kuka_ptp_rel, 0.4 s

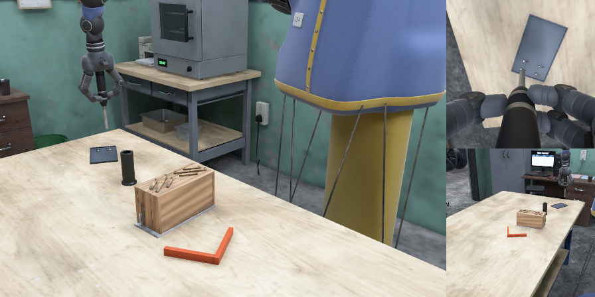R joints 118 49 -132 107 -72 10 135, 712 -422 199, -5 -9 -99, 99 12 -6, 16, tips 0 -24 159, 15 16 159, -15 13 160. Torso joints 716. Base. Camera 939 1100 593, -39 -85 -37, -91 41 0

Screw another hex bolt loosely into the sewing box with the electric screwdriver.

PTP_REL {A1 -4.30, A2 0.72, A3 0.38, A4 -0.75, A5 2.64, A6 -2.73, A7 13.17}
GRIP(0.3)
SET_torso({t1 -1.1})
